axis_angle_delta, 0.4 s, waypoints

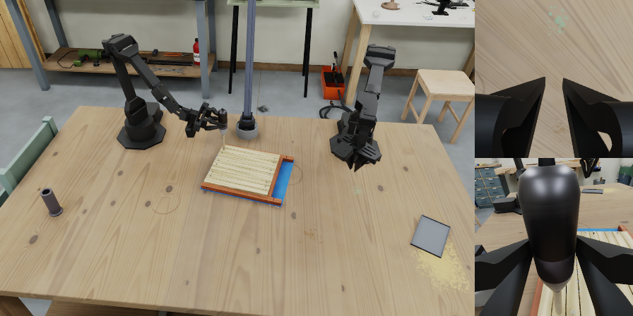R 160 -83 167, 7 97 -24, 100 -8 -1, 36. L 359 392 152, 2 0 -100, 72 69 1, 17. Camera 1300 84 1005, -74 -7 -66, -10 100 0

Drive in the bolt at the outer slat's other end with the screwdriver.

right position: -0.1 0.0 0.3; rotation: 0.76 -0.55 0.35 0.5; gripper: 3.2
left position: 0.0 0.0 0.0; rotation: 0.35 0.71 -0.61 0.1; gripper: 1.6
